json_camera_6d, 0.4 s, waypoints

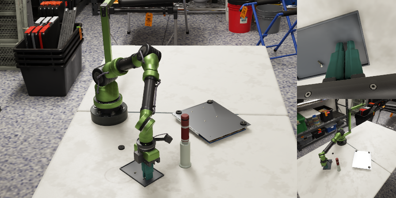R -2 279 1613, 4 88 47, 58 36 -73, 6. Camera 1019, -4 -88 -47
{"arm": {"position": [-0.002, 0.279, 1.613], "rotation": [0.815, -0.303, 0.494, 0.578, 0.363, -0.731], "gripper": 0.006}}

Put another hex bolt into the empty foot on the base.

{"arm": {"position": [0.005, 0.247, 1.622], "rotation": [0.798, -0.375, 0.472, 0.595, 0.361, -0.719], "gripper": 0.000}}
